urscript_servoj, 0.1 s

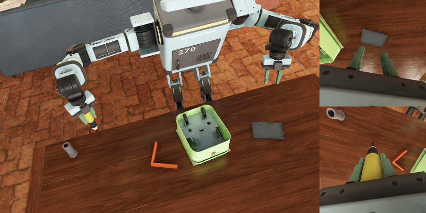R joints 124 86 -84 91 91 -107 -24, 400 -583 1073, 0 0 -100, -49 87 0, 36. L joints 78 60 -42 133 79 -103 43, 410 267 1012, 24 -9 -97, 34 94 -1, 40. Torso joints 440. Base. Camera 1095 -323 1862, -64 5 -77, 23 97 -13
servoj([2.1725, 1.4984, -1.4677, 1.5895, 1.5962, -1.8735, -0.4224]) # right
rq_move(172) # right
servoj([1.3684, 1.0511, -0.7310, 2.3226, 1.3743, -1.7929, 0.7423]) # left
rq_move(162) # left
set_torso([0.440])
set_base([0.000, 0.000, 0.0000])

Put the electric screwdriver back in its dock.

servoj([2.1537, 1.5313, -1.4445, 1.4690, 1.5457, -1.8786, -0.5838]) # right
rq_move(196) # right
